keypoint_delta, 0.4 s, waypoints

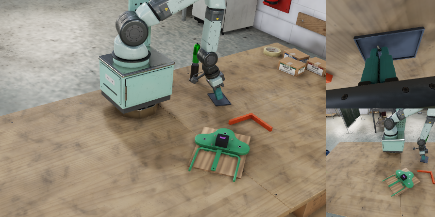R 311 944 1684, 36 93 11, -30 0 95, 6. Camera 1736, 3 52 85, 100 -5 0

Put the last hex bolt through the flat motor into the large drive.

R496503508497499468513499479
